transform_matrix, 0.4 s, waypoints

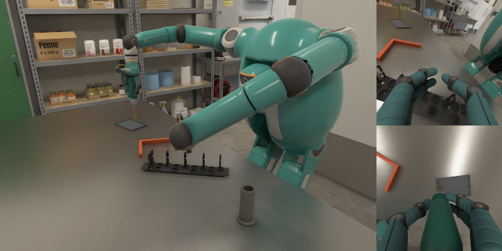R 454 -489 937, 6 5 -100, 22 -98 -3, 26, tips 0 -22 145, 12 20 146, -12 22 146. L 438 -8 864, -53 -71 -47, -85 48 23, 8, tips 0 13 146, 12 -12 147, -12 -13 147. Base. Camera 889 732 1259, -48 -80 -36, -85 52 -2
right matrix: 0.974 0.217 0.063 0.454 0.214 -0.976 0.048 -0.489 0.072 -0.034 -0.997 0.937; gripper: 0.026; thumb: 0.000 -0.022 0.145; index: 0.012 0.020 0.146; middle: -0.012 0.022 0.146
left matrix: -0.062 -0.849 -0.525 0.438 -0.519 0.477 -0.710 -0.008 0.853 0.229 -0.470 0.864; gripper: 0.008; thumb: 0.000 0.013 0.146; index: 0.012 -0.012 0.147; middle: -0.012 -0.013 0.147
base: 0.000 0.000 0.000

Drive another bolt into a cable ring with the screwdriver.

right matrix: 0.944 -0.312 0.104 0.451 -0.321 -0.943 0.086 -0.502 0.072 -0.115 -0.991 0.946; gripper: 0.011; thumb: 0.000 0.004 0.134; index: 0.012 -0.001 0.138; middle: -0.012 -0.001 0.137
left middle: -0.012 -0.012 0.147
